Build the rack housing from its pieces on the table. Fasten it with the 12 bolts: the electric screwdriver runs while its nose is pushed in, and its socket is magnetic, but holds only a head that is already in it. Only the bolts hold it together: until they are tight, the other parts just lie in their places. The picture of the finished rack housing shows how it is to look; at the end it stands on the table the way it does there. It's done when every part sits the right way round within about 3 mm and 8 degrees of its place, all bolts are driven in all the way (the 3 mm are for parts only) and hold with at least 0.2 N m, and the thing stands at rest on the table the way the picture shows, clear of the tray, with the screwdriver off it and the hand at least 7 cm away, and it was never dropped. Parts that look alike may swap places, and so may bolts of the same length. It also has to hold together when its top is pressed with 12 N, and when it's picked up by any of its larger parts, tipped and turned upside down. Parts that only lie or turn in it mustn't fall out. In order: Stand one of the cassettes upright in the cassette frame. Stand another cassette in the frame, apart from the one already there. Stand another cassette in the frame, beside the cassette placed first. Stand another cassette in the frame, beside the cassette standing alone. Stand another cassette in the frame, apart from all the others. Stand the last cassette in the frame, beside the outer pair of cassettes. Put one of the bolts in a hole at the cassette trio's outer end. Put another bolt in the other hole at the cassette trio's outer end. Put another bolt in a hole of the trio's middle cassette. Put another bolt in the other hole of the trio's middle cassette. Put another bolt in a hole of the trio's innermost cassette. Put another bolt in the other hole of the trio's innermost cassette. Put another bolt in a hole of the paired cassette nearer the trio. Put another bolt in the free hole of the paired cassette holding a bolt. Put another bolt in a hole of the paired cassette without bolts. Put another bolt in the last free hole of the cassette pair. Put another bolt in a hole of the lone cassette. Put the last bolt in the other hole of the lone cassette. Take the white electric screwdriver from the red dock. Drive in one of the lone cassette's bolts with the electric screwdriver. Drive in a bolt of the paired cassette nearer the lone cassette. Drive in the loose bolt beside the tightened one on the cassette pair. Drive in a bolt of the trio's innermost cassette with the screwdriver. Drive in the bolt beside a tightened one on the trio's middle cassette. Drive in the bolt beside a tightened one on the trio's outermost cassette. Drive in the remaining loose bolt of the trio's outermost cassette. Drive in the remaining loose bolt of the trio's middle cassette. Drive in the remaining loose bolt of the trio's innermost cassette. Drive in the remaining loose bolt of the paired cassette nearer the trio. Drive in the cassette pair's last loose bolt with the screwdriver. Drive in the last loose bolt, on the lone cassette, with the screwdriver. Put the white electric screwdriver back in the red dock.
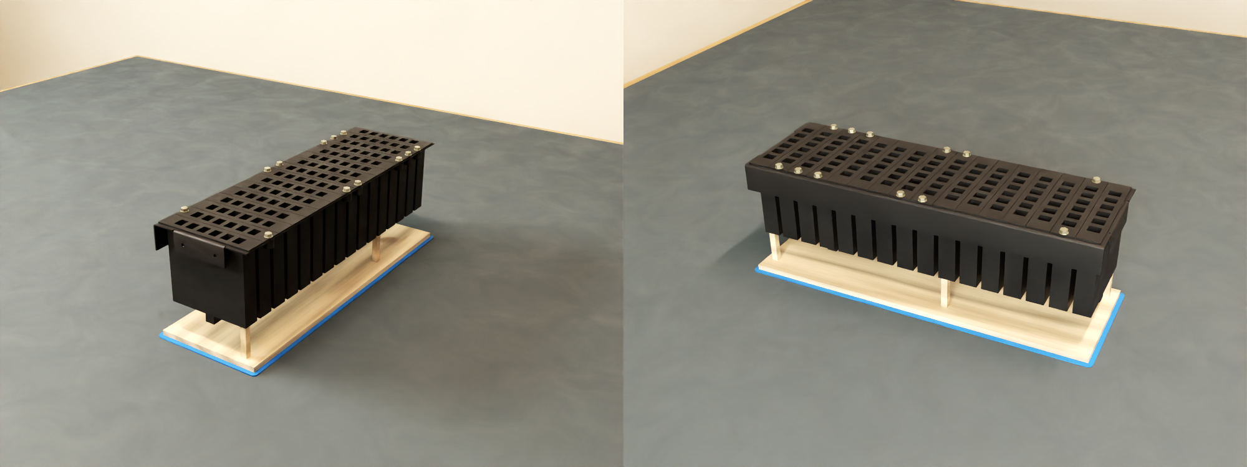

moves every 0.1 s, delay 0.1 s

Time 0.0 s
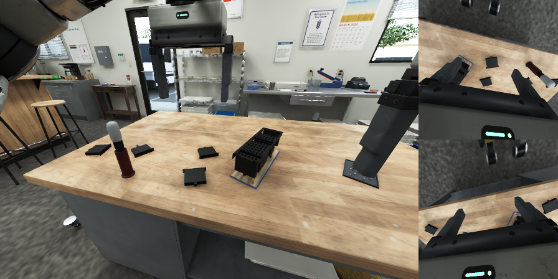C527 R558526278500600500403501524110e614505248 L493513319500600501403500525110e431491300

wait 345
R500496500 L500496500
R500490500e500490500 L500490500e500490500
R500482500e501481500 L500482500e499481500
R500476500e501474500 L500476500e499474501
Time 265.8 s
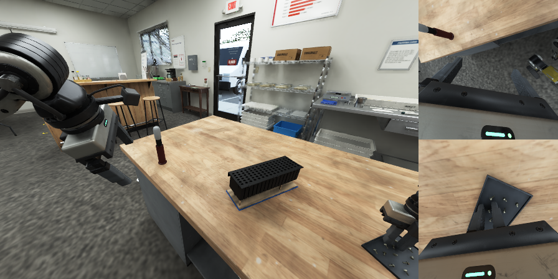C527 R639619309497600498578501438016e624550241 L451550321510591540530536412108e383532281

R500501500500500500484
hold
hold
hold
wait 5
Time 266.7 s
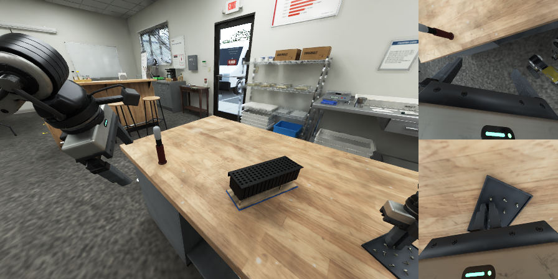C527 R639619309497600498578501438006e624550241 L451550321510591540530536412108e383532281

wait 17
R499500500
R500498500
R500493501500500499500
R499485504502501498500
R496478508504501496500
R492471514506502494500
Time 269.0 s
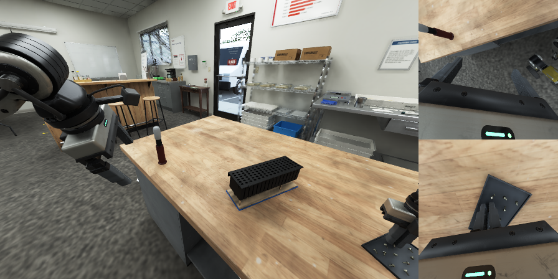C527 R638616310498600499578501437006e624549240 L451550321510591540530536412108e383532281

R487466520507503492500
R483461527509503490500e500485506
R479461533510503489500 Le500500500
R475465537511503489500
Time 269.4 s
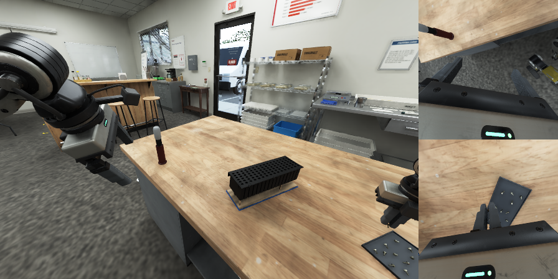C527 R633601318510599509576499435006e625543240 L451549321510591540530536412108e383532282

R472471541511504489500
R470478542510504489500
R470481543510503489500
R471485544510503489500
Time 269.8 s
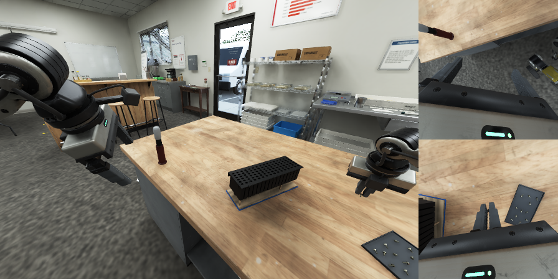C527 R622589334527594523571497430006e621539251 L451550321510591540530536412108e383532281

R471489545511503489500
R469492545511503489500
R468494546511504489500
R467497547511504489500
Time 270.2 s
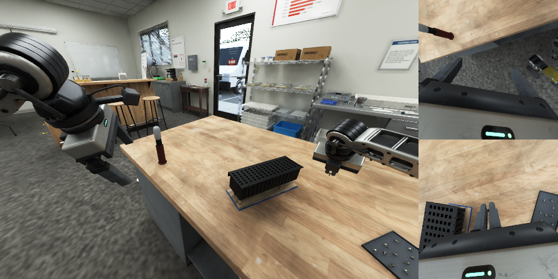C527 R609584353542584535567496426006e610539266 L451550321510591540530536412108e383532281

R468500547512504488500
R470501545513504486500
R472502542513504486500
R475506536512504487500
